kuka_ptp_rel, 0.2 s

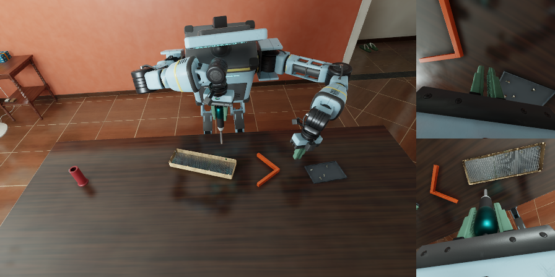R joints 142 16 -84 92 -71 100 95, 471 -21 264, 1 0 -100, -27 -96 0, 34. L joints 125 57 -96 95 -80 79 -129, 545 307 77, 0 -19 -98, -23 95 -19, 8. Torso joints 324. Base. Camera 1240 -22 887, -72 -5 -69, 0 100 -8

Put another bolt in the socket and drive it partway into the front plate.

R: PTP_REL {A1 1.39, A2 -3.46, A3 0.78, A4 -3.13, A5 0.86, A6 0.82, A7 0.77}
R: GRIP(19.7)
L: PTP_REL {A1 2.66, A2 2.68, A3 -3.20, A4 -1.97, A5 -1.96, A6 0.39, A7 -10.99}
L: GRIP(9.2)
SET_torso({t1 -4.4})
